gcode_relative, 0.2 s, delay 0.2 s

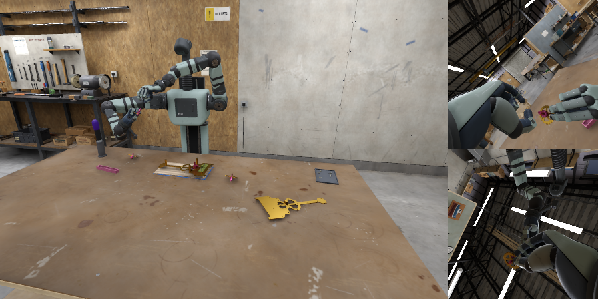R 471 -178 270, 77 58 25, -53 39 75, 0, tips 12 34 104, 19 45 105, 5 42 105, -9 36 47. L 464 -147 332, 44 -30 -85, -76 37 -53, 8, tips 15 -25 91, 15 -54 92, 5 -37 62, -9 -34 55. Base. Camera 1681 362 526, -94 -7 -34, -7 100 0

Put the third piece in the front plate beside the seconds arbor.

T2 G91 G1 X3.8 Y-2.7 Z-7.8 A-0.7 B0.7 C-1.0 S8.0
